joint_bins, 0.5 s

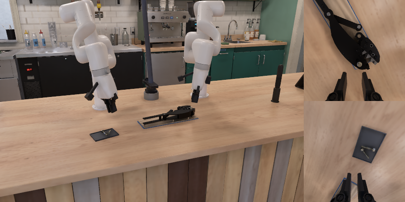R joints 43 -18 -49 148 -4 38 56, 442 -332 895, 11 19 -98, -84 -50 -19, 12. L joints 48 -2 -19 138 12 44 84, 409 105 883, -7 -15 -99, -90 44 0, 30. Camera 1464 -474 1268, -90 29 -32, 31 95 -1

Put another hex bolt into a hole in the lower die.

139 149 120 134 114 116 71 35 102 151 107 80 202 197 45 87
